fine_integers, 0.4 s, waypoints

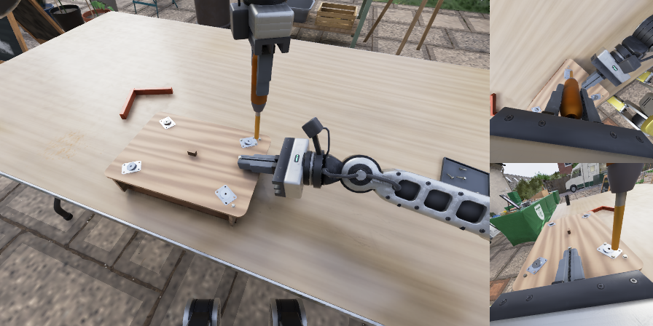R 395 -1 80, 30 92 -24, 95 -31 0, 2. L 462 -26 222, 0 0 -100, -98 -17 0, 30. Base. Head 0 52. Camera 115 0 436, 62 0 -79, 0 -100 0
39532,-66,8042,-16454,-11890,-12824,177,46204,-2622,22238,24055,-20206,51,3043,0,0,0,1,9074

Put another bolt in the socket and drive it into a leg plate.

39447,-116,8633,-15426,-11145,-13608,0,41987,-473,25216,24054,-20216,36,42,-8,-1,-4,-19,9073
